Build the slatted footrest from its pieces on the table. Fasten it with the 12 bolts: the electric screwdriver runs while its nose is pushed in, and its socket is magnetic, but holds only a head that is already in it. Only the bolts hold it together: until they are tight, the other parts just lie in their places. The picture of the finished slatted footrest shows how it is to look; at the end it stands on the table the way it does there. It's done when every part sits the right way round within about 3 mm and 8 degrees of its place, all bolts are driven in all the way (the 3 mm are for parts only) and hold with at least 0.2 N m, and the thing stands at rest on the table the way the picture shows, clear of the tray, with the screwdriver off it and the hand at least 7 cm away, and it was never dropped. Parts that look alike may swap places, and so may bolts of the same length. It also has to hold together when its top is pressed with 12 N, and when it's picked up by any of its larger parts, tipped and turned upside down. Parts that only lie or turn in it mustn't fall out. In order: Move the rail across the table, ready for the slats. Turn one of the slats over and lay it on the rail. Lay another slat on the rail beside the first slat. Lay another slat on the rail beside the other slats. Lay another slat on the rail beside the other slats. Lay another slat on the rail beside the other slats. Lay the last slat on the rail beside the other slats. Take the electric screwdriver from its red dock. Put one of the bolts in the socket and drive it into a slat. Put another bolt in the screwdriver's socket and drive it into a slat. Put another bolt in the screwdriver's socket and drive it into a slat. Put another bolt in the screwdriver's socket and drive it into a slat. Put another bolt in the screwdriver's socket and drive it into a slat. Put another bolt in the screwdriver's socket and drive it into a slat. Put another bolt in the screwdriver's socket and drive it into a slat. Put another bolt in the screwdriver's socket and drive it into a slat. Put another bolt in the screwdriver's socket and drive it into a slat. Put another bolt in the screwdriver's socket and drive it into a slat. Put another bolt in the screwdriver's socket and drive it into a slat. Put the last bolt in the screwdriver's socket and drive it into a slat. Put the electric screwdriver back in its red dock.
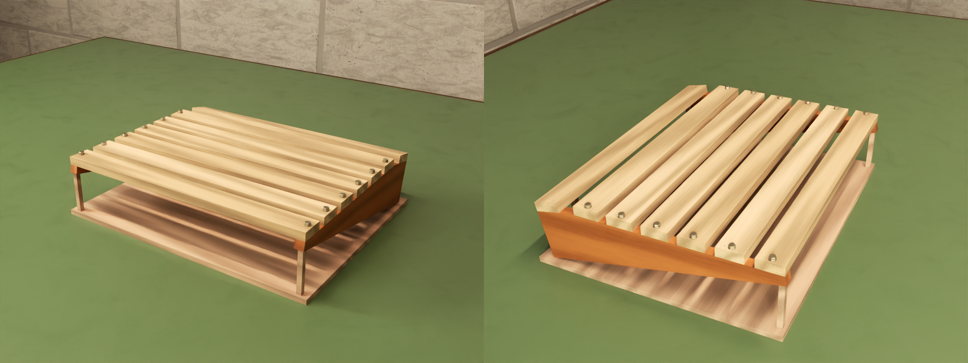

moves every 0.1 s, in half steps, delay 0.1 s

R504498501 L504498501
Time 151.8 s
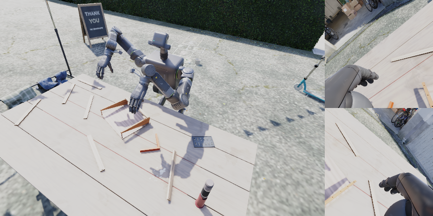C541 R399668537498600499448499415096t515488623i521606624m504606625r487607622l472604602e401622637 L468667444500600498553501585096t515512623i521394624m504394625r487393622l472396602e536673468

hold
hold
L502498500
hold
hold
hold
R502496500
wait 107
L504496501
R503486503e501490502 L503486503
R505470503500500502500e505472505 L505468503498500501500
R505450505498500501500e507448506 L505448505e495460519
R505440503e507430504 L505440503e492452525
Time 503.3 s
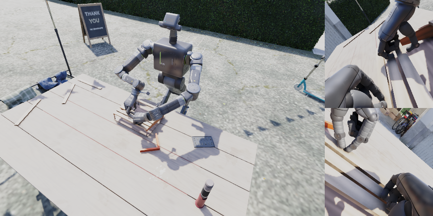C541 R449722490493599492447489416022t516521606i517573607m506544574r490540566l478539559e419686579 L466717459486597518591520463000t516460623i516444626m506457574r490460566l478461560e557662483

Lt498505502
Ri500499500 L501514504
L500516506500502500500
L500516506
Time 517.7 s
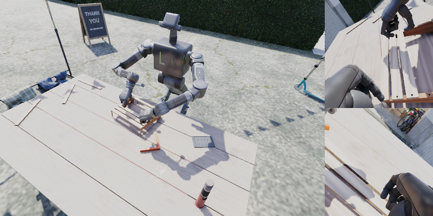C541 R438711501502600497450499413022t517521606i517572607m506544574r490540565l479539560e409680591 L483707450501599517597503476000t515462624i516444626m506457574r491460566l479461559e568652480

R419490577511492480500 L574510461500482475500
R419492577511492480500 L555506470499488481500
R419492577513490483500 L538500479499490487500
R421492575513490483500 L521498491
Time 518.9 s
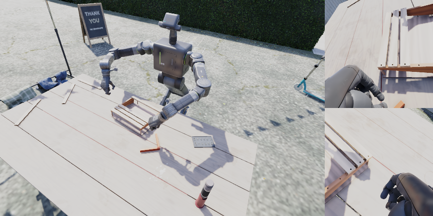C541 R404707535529594516466526409022t517521606i517572607m506544574r490540565l479539560e397664627 L497709442513597518598489486000t515462624i516444626m506457574r491460566l479461559e572650479

hold
R502498500500500500500 L502498500
hold
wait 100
B500497492
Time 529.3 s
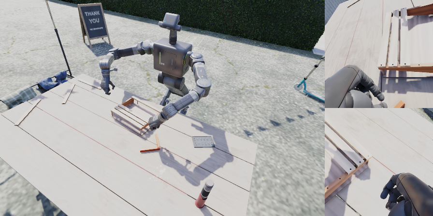C541 R404707535529594516466526410022t517521606i517572607m506544574r490540565l479539560e397664627 L497709442513597518598489486000t515462624i516444626m506457574r491460566l479461559e572650479

B501493476
B502487458
B503483444
B503480436
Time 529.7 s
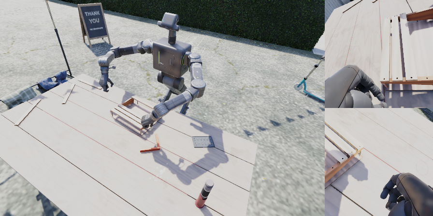C541 R395707549530594513457526414022t517521606i517572607m506544574r490540565l479539560e397664642 L477709448515598517597490476000t515462624i516444626m506457574r491460566l479461559e555650477

B502479433
B502480437
B502483446
B502488461
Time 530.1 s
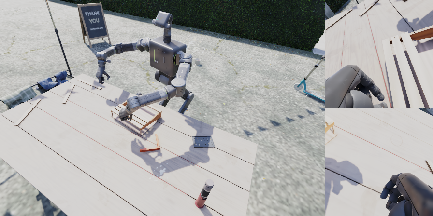C541 R381707579532594507442526423022t517521606i517572607m506544574r490540565l479539560e401664669 L442708464518597513590489459000t515462624i516444626m506457574r491460566l479461559e526650477

L505500497500500500500 B501493479
hold
hold
hold
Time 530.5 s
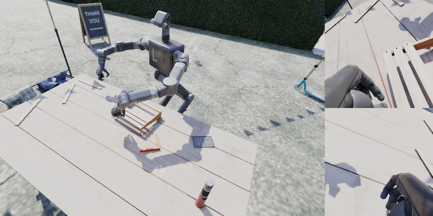C541 R379707584532594506439526425022t517521606i517572607m506544574r490540565l479539560e402664674 L436709467519597512589489455000t515462624i516444626m506457574r491460566l479461559e520650478

R501498502
hold
hold
hold
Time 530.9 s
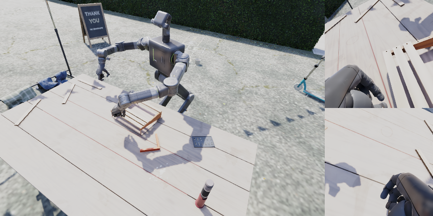C541 R379707585532594506439526425022t517521606i517572607m506544574r490540565l479539560e402664674 L436709467519597513589489455000t515462624i516444626m506457574r491460566l479461559e520650478

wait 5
Rt500498500i500502500
R497496505500498502500t500496500i500504500
R486496513499496506500
R471492526495492511500
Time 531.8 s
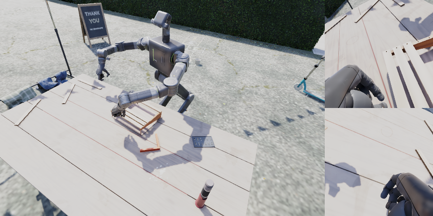C541 R378707585532595506439525425025t517519606i517575607m506544574r490540565l479539560e402664675 L436709467519597513589489455000t515462624i516444626m506457574r491460566l479461559e520650478

R458490537494486515500
R442490549493482519500
R434492556492480523500
R432490557492480525500
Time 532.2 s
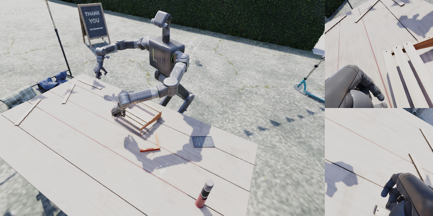C541 R370706591522597505444517419027t517518606i517576607m506544574r490540565l479539560e404661680 L436709467519597513589489455000t515462624i516444626m506457574r491460566l479461559e520650478

R433488560492478525500
R441488553493480521500
R447488547493484519500
R463490534494488515500
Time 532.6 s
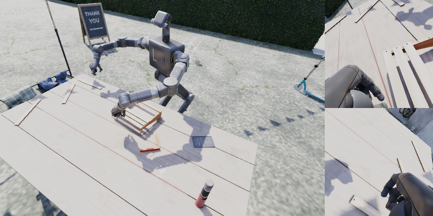C541 R356704603506600502455505411027t517518606i517576607m506544574r490540565l479539560e407657687 L436709467519597513589489455000t515462624i516444626m506457574r491460566l479461559e520650478

R476492523495492511500
R489494512
R499496504500498502500
hold
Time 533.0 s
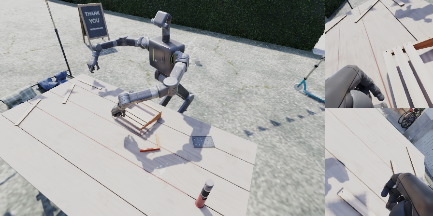C541 R349703608499600499460498408027t517518606i517576607m506544574r490540565l479539560e408655689 L436709467519597512589489455000t515462624i516444626m506457574r491460566l479461559e520650478

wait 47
Li500499500
Lt500506502i499491502
Lt499522503i498475503
Lt500538501i499460500
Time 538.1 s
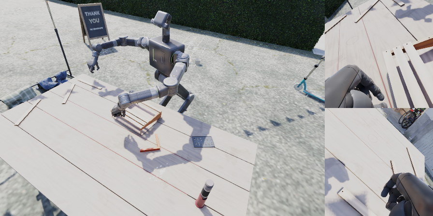C541 R349703607499600499460498408027t517518606i517576607m506544574r490540565l479539560e408655689 L436709467519597513589489455000t515463625i516442626m506457574r491460566l479461559e520650478

Lt501542497i500460496
Lt501531496
hold
hold
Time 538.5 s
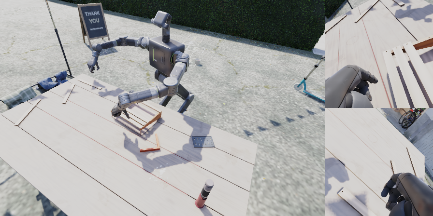C541 R349703607499600499460498408027t517518606i517576607m506544574r490540565l479539560e408655689 L436709467519597513589489455068t515510624i515396624m506457574r491460566l479461559e520650478

hold
hold
R500500500
R494506500500502500500
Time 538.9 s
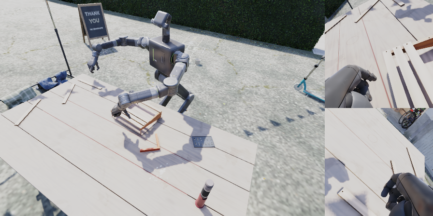C541 R349703607499600499460498408027t517518606i517576607m506544574r490540565l479539560e408655689 L436709467519597512589489455071t515512623i515395624m506457574r491460566l479461559e520650478

R484518498
R469532499500506500500
R457546498500508500500
R446560501500510500500
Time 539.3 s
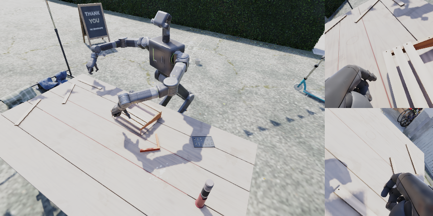C541 R345708607499600499458498409027t517518606i517576607m506544574r490540565l479539560e407658687 L436709467519597512589489455071t515512623i515395624m506457574r491460566l479461559e520650478

R440568501500510500500
R440570501501510502500
R446568501501508502500
R459562500501506502500
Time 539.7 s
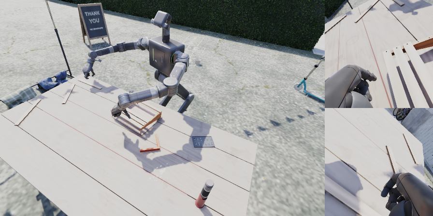C541 R331724608499600499452499412027t517518606i517576607m506544574r490540565l479539560e404668675 L436709467519597512589489455071t515512623i515395624m506457574r491460566l479461559e520650478

R471554499500504502500
R484544500500504502500
R494538500e499512481
R500532502
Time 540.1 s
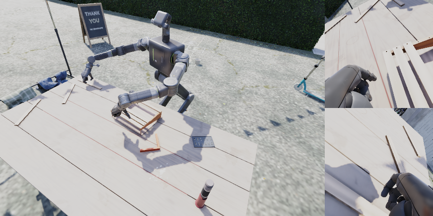C541 R327733608499600499450499414027t517518606i517576607m506544574r490540565l479539560e403672669 L436709467519597512589489455071t515512623i515395624m506457574r491460566l479461559e520650478

R502526500
R502520500
R502510499
R502504499
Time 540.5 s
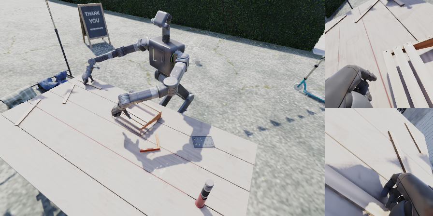C541 R327739608499600499449499414027t517518606i517576607m506544574r490540565l479539560e403674667 L436709467519597513589489455071t515512623i515395624m506457574r491460566l479461559e520650478

hold
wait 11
R502498500
R502500500
R504502501
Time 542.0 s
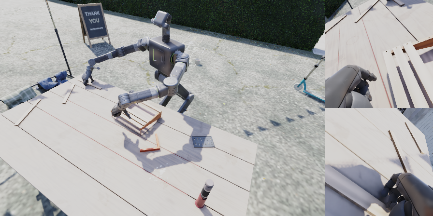C541 R327740608499600499449499414027t517518606i517576607m506544574r490540565l479539560e403675667 L436709467519597513589489455071t515512623i515395624m506457574r491460566l479461559e520650478

R504502499
R502502499
R502502500
R502502500t500504500i500498501
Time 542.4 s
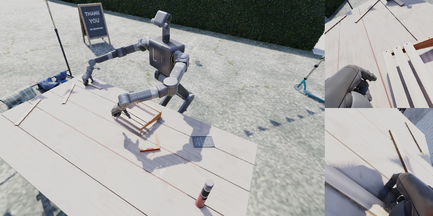C541 R327740608499600499449498414027t517518606i517576607m506544574r490540565l479539560e403675666 L437709467519597512589489455071t515512623i515395624m506457574r491460566l479461559e520650478

Rt500503500i500498500m500500499
Rt500505499i500495499m500500497r500500497l500500498
Rt500506499i501493499l501500497
R503502503m500500497
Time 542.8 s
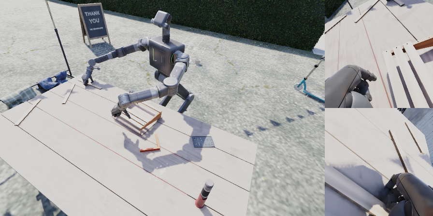C541 R327741607499600499449498414021t516522606i517571606m506544572r490541563l479539558e403675666 L436709467519597513589489455071t515512623i515395624m506457574r491460566l479461559e520650478

Rt500505499i500496499m500500497r500500497l501501497
Rt500504500i500497500m500500497
R502502500t501504500m500500497r499500497l500500498
Rt501502501m500500497r499500497l500500498
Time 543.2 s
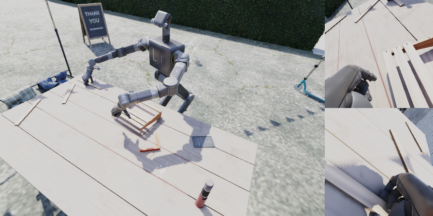C541 R327741608499600499449499414014t516527605i518567606m506544568r490541560l479540555e403675666 L436709467519597513589489455071t515512623i515395624m506457574r491460566l479461559e520650478

Rt501499501i500501502m500500497l500500498
Rt500498501i499502502m501500500r500501500l500501500
Rm500500503r500500502l500500501
Rt500499500i500501500m500500502r500500501
Rt501499501i500502501m499500502r500499501l500499501
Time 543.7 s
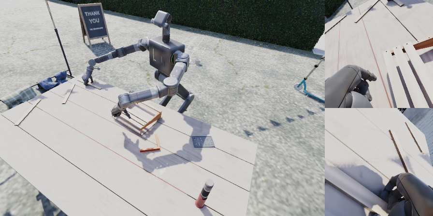C541 R327741608499600499449498414014t517526606i517567606m507544568r490541560l479540554e403675666 L437709467519597513589489455071t515512623i515395624m506457574r491460566l479461559e520650478

Rt501500501i500500501m500500506r500500506l500499505
Rt501503500i500498500m500500504r500500505l500499504
Rt501505499i501495499m500500499r500501500l500501500
Rt501506499m500500497r500500497l501501497
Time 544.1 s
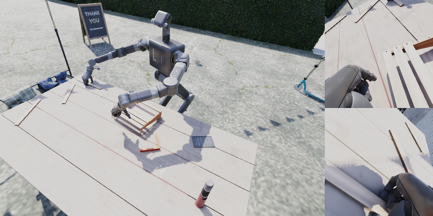C541 R327741608499600499449498414013t517527606i518567606m506544573r490540565l478539558e403675666 L437709467519597513589489455071t515512623i515395624m506457574r491460566l479461559e520650478

Rt501506499i501495499m500500497r500500497
Rm500500497r500500497l501501498
Ri500495499m500500497l500500498
Ri500494499m500500497r500501497l500500498
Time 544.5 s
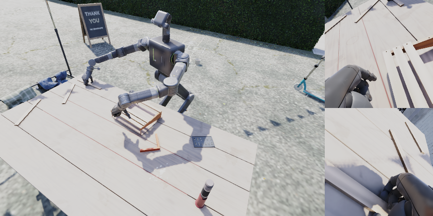C541 R327740608499600499449498414012t517528606i518566606m506544568r490540560l479540555e403675666 L436709467519597513589489455071t515512623i515395624m506457574r491460566l479461559e520650478

Rm500500497r500501497l500500498
Rt501506498m500500497l500501498
Rr500501498l500501498
Rm500501498
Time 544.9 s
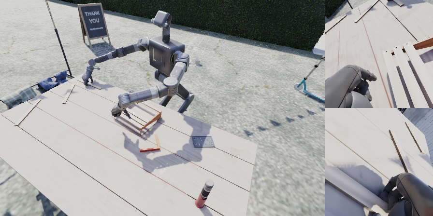C541 R327740608499600499450498414012t517528606i518566607m506544564r490542557l478541552e403675666 L437709467519597513589489455071t515512623i515395624m506457574r491460566l479461559e520650478

Rr500501499l500501499
Rr499501499e523562473
hold
hold
hold
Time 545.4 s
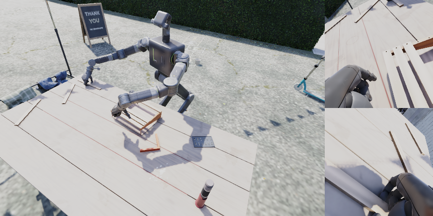C541 R327740607498600498450498414012t517528606i517566607m506545563r490543556l478542551e405682663 L436709467519597513589489455071t515512623i515395624m506457574r491460566l479461559e520651478

R503500503i501494498
R503494503
R506478500
R510456494t500506498
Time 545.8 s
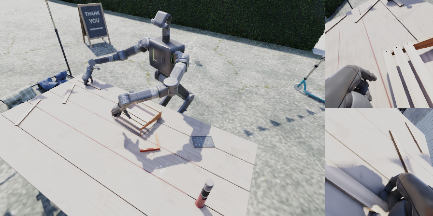C541 R327740608499600499449499414012t518528606i517566607m506545563r490543556l478542551e406683664 L436709467519597513589489455071t515512623i515395624m506457574r491460566l479461559e520650478

R516430487
R520414484
R524400479
R529396474
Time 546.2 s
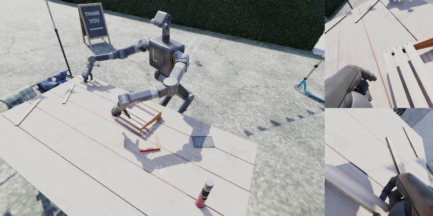C541 R330727605498600499449499414012t517528606i517566607m506545563r490543556l478542551e405678669 L436709467519597513589489455071t515512623i515395624m506457574r491460566l479461559e520650478

R540400465500502500500
R550414457500506500500
R563432446500510500500
R574446436500514498500
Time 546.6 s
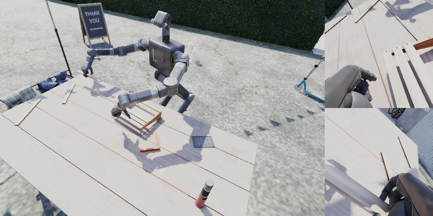C541 R336710599498600499448499415012t517528606i517566607m506545563r490543556l478542551e405674671 L436709467519597513589489455071t515512623i515395624m506457574r491460566l479461559e520650478

R582460428500518498500
R583470426500518500500
R586472427498518500500
R587470431500518500500
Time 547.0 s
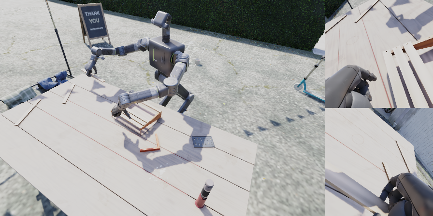C541 R353701584498600500437499422012t517528606i517566607m506545563r490543556l478542551e404676668 L436709467519597513589489455071t515512623i515395624m506457574r491460566l479461559e520650478

R587468431500520500500
R585466431500520500500
R578468435500518498500
R568472441500514498500
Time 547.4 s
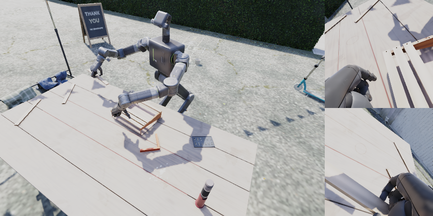C541 R370695570498600500427498431012t517528606i517566607m506545563r490543556l478542551e402679656 L436709467519597513589489455071t515512623i515395624m506457574r491460566l479461559e520650478

R550480455500510500500
R534486469500506500500
R518492486
hold
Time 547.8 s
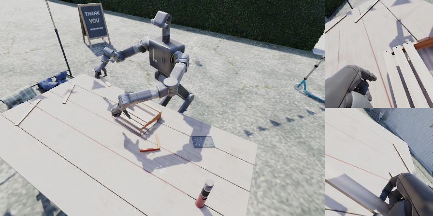C541 R378692562498600500423498436012t517528606i517566607m506545563r490543556l478542551e401680648 L437709467519597513589489455071t515512623i515395624m506457574r491460566l479461559e520650478

hold
hold
hold
B499501502
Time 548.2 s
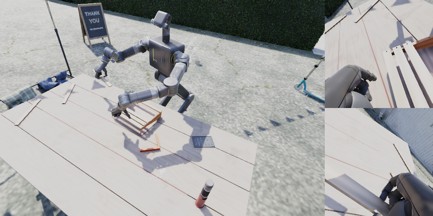C541 R379692561498600500423499436012t517528606i517566607m506545563r490543556l478542551e401680647 L437709467519597513589489455071t515512623i515395624m506457574r491460566l479461559e520650478

B496506512
B490515529
B483524547
R514492495 B479530557
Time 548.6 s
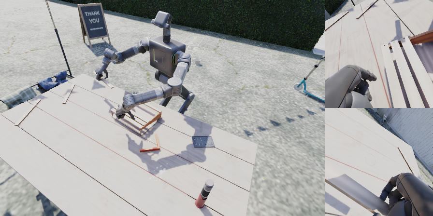C541 R385693553499600500427499432012t517528606i517566607m506545563r490543556l478542551e403680642 L448709462519597513591488460071t515512623i515395624m506457574r491460566l479461559e528650477

B478531558
B482526549
B487518535
B495508516
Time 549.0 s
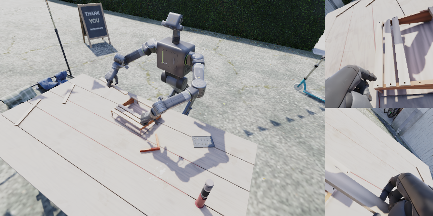C541 R413691529497600500439499421012t517528606i517566607m506545563r490543556l478542551e414680617 L489709449515598517597490476071t515512623i515395624m506457574r491460566l479461559e567650479

hold
hold
hold
hold
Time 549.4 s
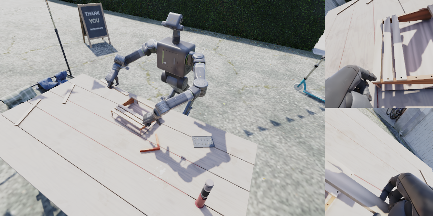C541 R411692528499600500439499421012t517528606i517566607m506545563r490543556l478542551e414680617 L488709450516597516596489476071t515512623i515395624m506457574r491460566l479461559e567650479

hold
R503496503500502500500
hold
hold
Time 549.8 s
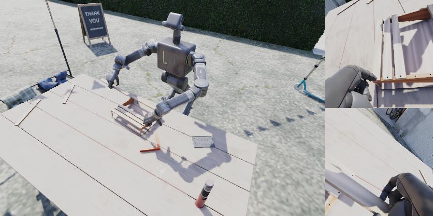C541 R412692528498600500439499421012t517528606i517566607m506545563r490543556l478542551e414680617 L489709449515597516597489477071t515512623i515395624m506457574r491460566l479461559e568650479

hold
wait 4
Ri501494497
hold
hold
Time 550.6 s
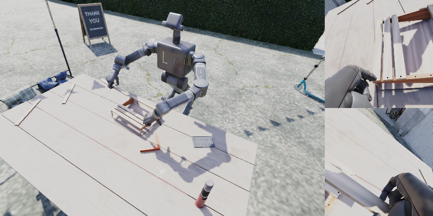C541 R412692528498600500439499421012t517528606i517566607m506545563r490543556l478542551e414680617 L489709449515597516597489477071t515512623i515395624m506457574r491460566l479461559e568650479

hold
Le498514501
Rt499506498 Le497526503
Le497532505
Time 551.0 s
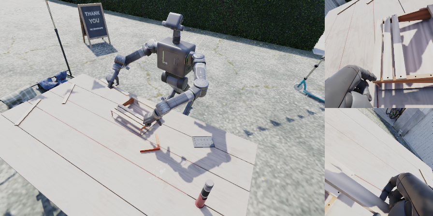C541 R412692528498600500439499421012t517528606i518566607m506545563r490543556l478542551e414681617 L489709449515597516597489477071t515512623i515395624m506457574r491460566l479461559e568653479

Le495528505
hold
Rt501505498
hold
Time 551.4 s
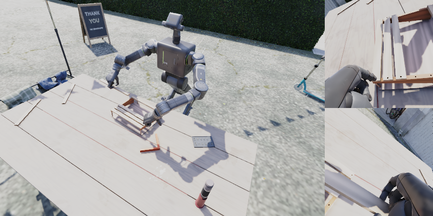C541 R412692528498600500439499421012t516528606i517566607m506545563r490543556l478542551e414681616 L489709450515597516597489477071t515512623i515395624m506457574r491460566l479461559e567656480

hold
hold
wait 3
R502498500 Lt500491502i500503501
R505496495500502494500 L497494503504496499500t500486502i500508502
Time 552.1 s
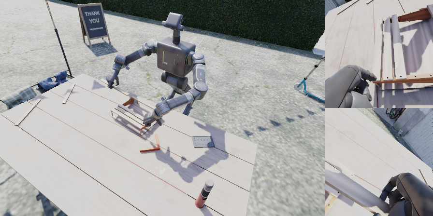C541 R412692528498600500439499421012t517528606i517566607m506545563r490543556l478542551e414680616 L489709450515597516597489477071t515512623i515395624m506457574r491460566l479461559e567656480

R509492488497506487500 L495492505511488499500t500485500i500511502
R514488477496510476500 L488486507519480499500t500488495i500512500
R519484466494514467500 L485484511525472498500t500490490i500511495
R524482452491518461500 L480480516532466498500t501489484i500510490
